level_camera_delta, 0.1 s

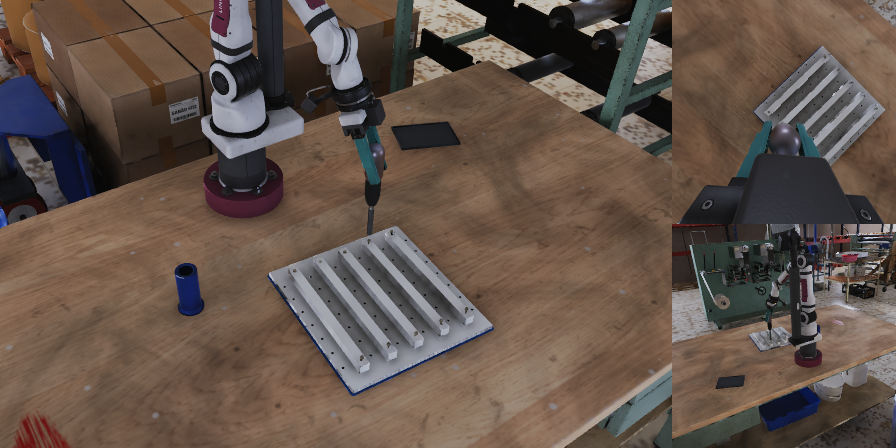R 97 761 1034, 33 94 -11, -33 0 -95, 34. Camera 968, 2 65 76, 100 -3 0

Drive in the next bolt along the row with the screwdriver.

R500505501500500500466
